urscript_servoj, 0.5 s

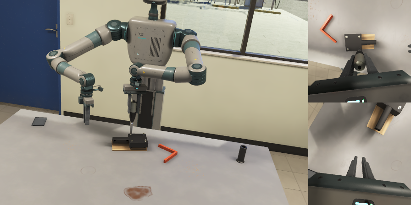R joints 54 48 -72 108 -115 88 -67, 537 -270 147, 0 1 -100, 83 56 0, 19. L joints 77 15 -97 116 74 -86 126, 446 -17 219, 0 -1 -100, 41 -91 1, 37. Torso joints 853. Camera 2166 275 1020, -92 -9 -39, -14 99 10
servoj([0.9349, 0.8355, -1.2520, 1.8927, -2.0130, 1.5341, -1.1648]) # right
rq_move(218) # right
servoj([1.3452, 0.2681, -1.6946, 2.0208, 1.2932, -1.4975, 2.1966]) # left
rq_move(182) # left
set_torso([0.853])

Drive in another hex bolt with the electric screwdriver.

servoj([0.9355, 0.8353, -1.2518, 1.8922, -2.0122, 1.5345, -1.1652]) # right
rq_move(219) # right
servoj([1.3425, 0.2608, -1.7010, 2.0113, 1.2921, -1.5016, 2.1943]) # left
rq_move(235) # left
